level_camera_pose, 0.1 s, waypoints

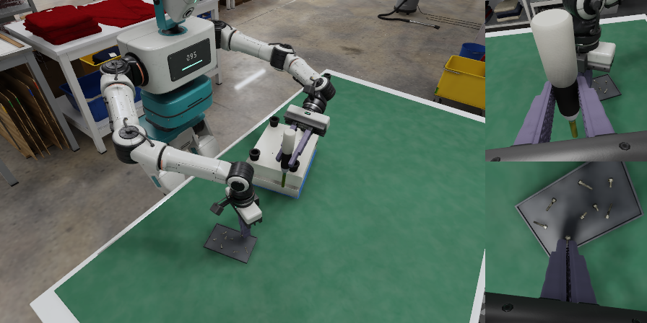R 10 801 529, 6 100 2, -50 1 87, 2. L 126 589 635, -48 47 -74, -84 0 55, 29. Base. Camera 840, 0 68 73, 100 0 0
R503700382506600502450501587002 L531647409452547426416500555029 B500500500

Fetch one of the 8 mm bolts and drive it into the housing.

R507699392517598508417510555000 L531647409452546426416500555000
